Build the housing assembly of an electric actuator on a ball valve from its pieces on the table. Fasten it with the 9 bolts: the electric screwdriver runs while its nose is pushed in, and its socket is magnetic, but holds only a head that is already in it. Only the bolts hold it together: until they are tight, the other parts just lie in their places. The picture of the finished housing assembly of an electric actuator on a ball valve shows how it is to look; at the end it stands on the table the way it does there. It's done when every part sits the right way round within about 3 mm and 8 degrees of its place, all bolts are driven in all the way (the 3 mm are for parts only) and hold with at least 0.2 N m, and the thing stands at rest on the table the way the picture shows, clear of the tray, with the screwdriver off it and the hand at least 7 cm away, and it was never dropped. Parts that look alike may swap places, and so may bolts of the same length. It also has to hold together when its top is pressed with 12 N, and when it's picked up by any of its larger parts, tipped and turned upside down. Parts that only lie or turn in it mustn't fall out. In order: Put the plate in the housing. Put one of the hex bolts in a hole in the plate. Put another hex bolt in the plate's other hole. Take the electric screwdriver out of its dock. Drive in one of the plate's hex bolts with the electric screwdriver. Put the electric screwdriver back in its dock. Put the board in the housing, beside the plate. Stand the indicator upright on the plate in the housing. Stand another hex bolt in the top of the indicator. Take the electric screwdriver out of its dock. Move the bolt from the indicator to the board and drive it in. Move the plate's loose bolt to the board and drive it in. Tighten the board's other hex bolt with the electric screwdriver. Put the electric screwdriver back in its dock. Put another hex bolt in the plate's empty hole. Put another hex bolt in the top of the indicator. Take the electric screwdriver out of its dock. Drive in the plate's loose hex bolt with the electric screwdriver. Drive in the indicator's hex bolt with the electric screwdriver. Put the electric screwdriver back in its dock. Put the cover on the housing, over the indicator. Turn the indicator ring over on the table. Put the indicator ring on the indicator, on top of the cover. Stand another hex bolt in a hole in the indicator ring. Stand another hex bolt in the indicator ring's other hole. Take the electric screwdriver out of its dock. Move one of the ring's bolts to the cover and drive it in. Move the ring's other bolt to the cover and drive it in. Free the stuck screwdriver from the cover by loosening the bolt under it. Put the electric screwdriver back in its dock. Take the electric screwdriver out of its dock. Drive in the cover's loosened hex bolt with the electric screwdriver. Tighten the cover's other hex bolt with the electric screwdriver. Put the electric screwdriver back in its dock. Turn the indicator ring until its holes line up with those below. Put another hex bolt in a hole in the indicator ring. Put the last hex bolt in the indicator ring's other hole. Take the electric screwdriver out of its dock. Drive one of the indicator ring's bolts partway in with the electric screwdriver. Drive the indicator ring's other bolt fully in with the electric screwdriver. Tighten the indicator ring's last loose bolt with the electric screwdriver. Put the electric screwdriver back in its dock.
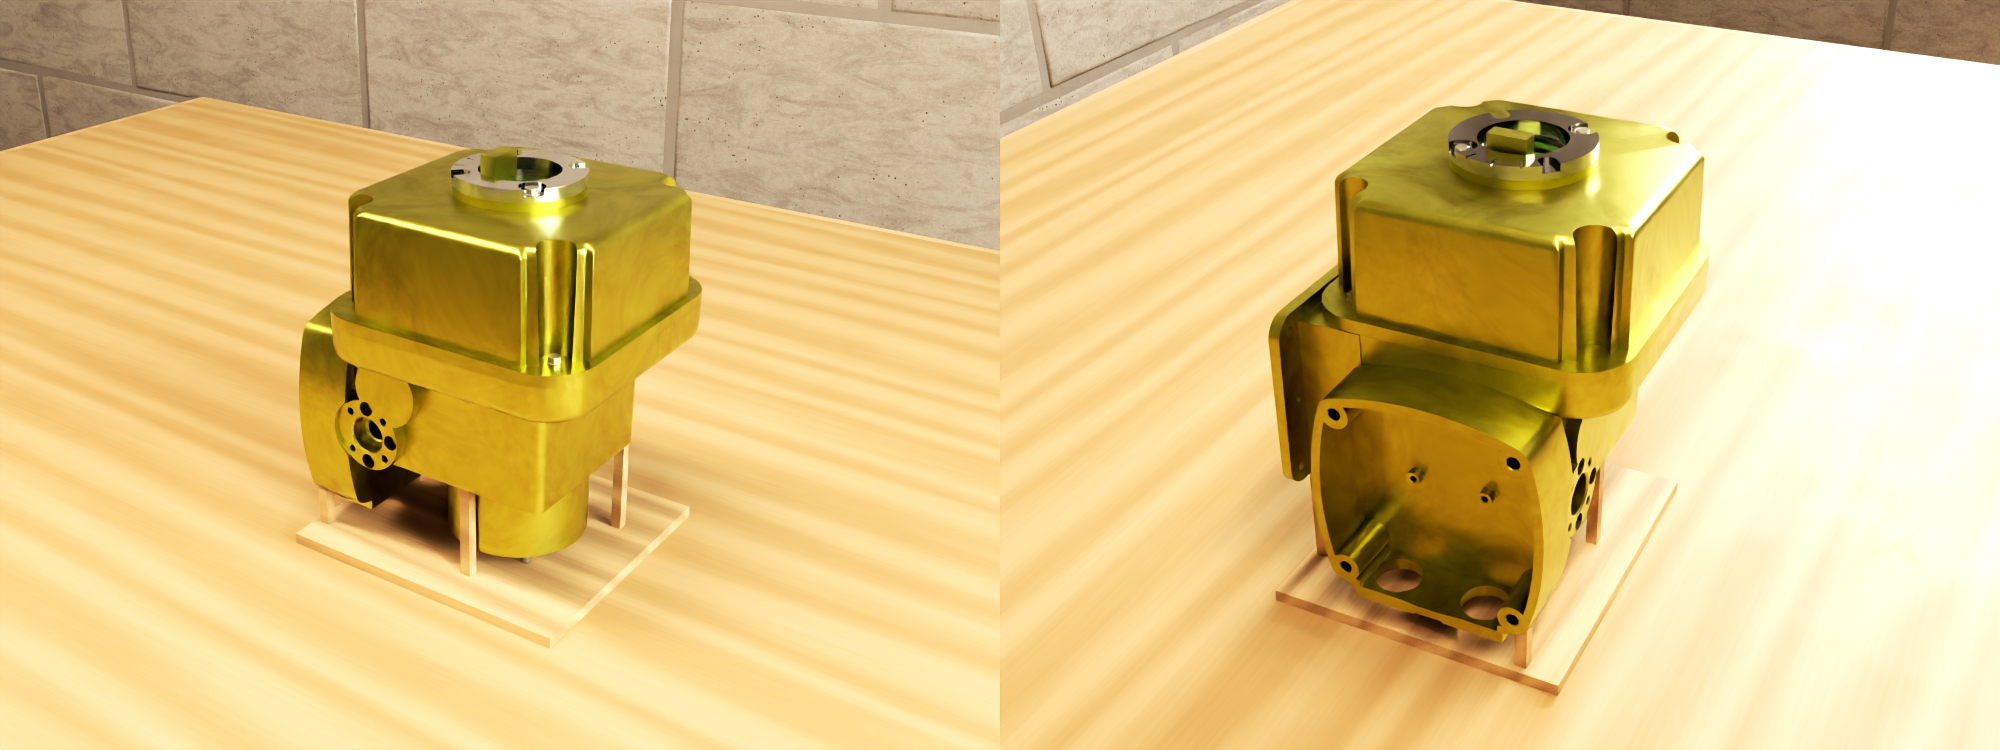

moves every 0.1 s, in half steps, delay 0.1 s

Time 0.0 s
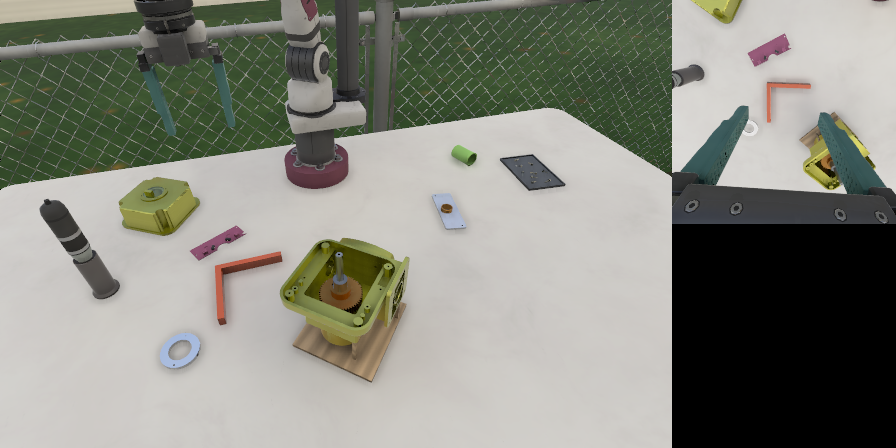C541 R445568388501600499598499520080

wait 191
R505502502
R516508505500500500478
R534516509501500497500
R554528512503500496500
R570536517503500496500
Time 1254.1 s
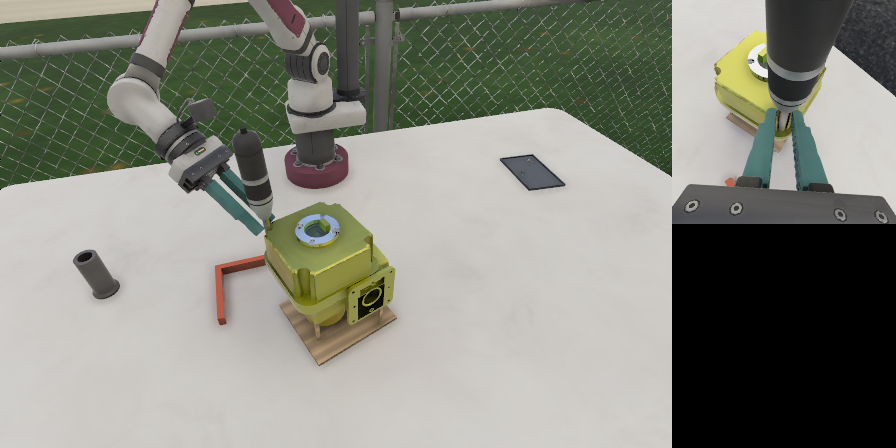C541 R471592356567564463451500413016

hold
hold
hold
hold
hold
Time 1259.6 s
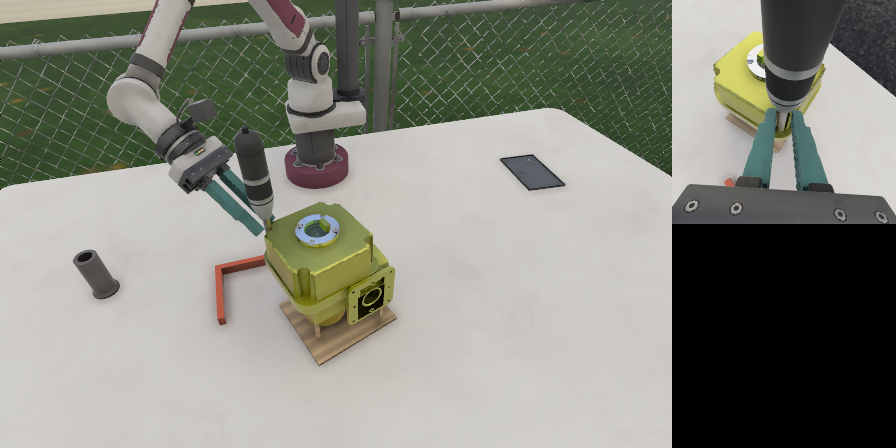C541 R471592355567564463451500413016

hold
hold
hold
hold
hold
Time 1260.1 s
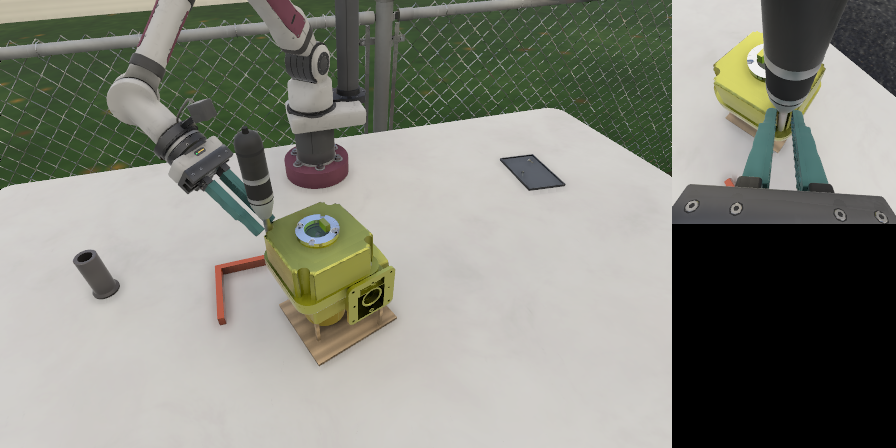C541 R471592355567564463451500413016

hold
hold
hold
hold
hold
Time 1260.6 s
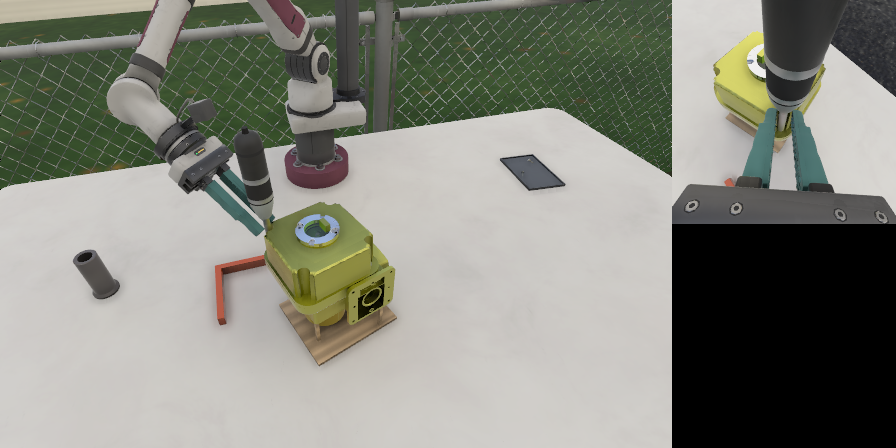C541 R471592355567564463451500413016

hold
hold
R502502499500500500484
hold
hold
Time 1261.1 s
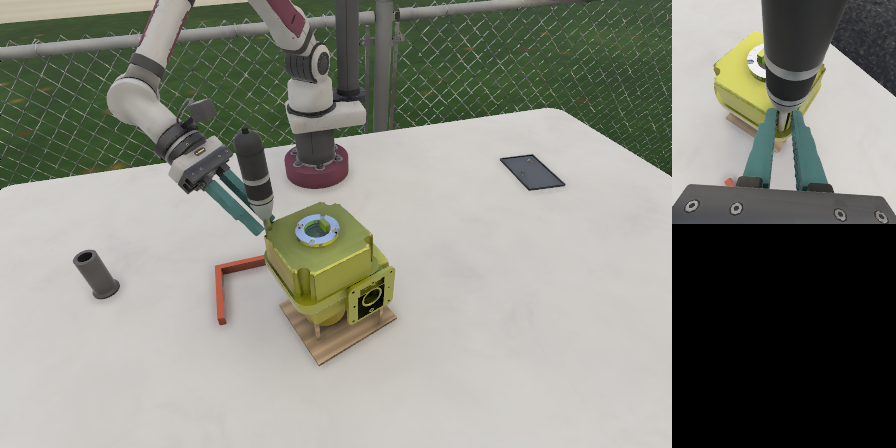C541 R471592356567564463451500413010

hold
hold
hold
hold
hold
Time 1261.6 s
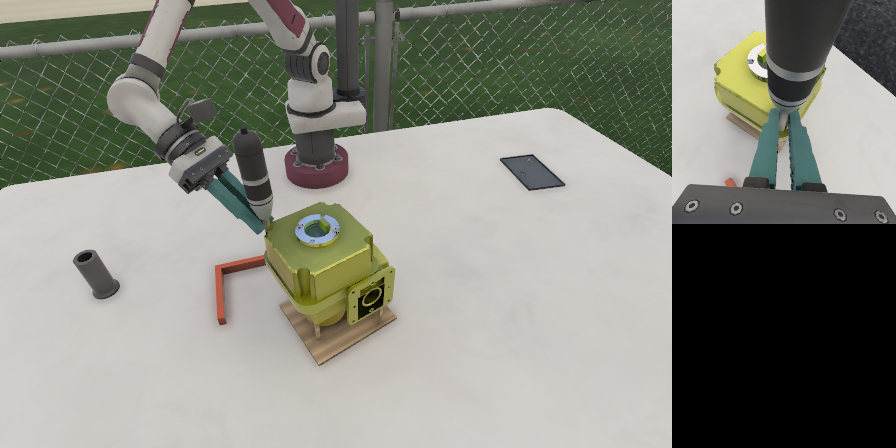C541 R471592356567564463451500413009

hold
hold
R500500500499494498500
R499502498499486498500
R499502498500482500500
